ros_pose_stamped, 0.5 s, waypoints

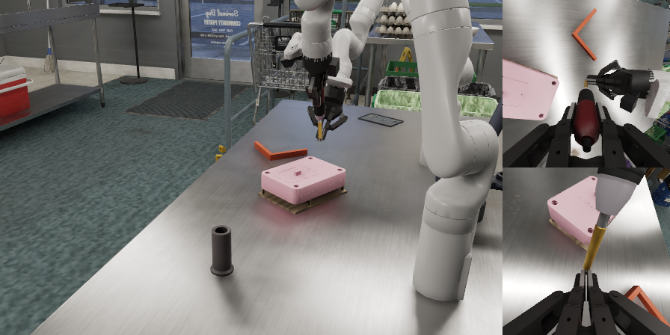R 396 -195 106, 9 65 -75, 97 10 20, 2. L 393 -95 248, 1 -46 -89, -10 -88 46, 29. Camera 152 1186 579, 29 -87 -39, -95 -32 0
right_pose: {position: {x: 0.3960, y: -0.1954, z: 0.1057}, orientation: {x: -0.601, y: -0.717, z: -0.299, w: 0.188}}
right_gripper: {position: 0.0017}
left_pose: {position: {x: 0.3935, y: -0.0949, z: 0.2478}, orientation: {x: 0.970, y: -0.048, z: 0.019, w: 0.238}}
left_gripper: {position: 0.0292}

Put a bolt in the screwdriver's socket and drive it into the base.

right_pose: {position: {x: 0.3957, y: -0.1955, z: 0.1063}, orientation: {x: -0.618, y: -0.703, z: -0.287, w: 0.204}}
right_gripper: {position: 0.0003}
left_pose: {position: {x: 0.3923, y: -0.0960, z: 0.2470}, orientation: {x: 0.957, y: -0.163, z: 0.043, w: 0.234}}
left_gripper: {position: 0.0000}
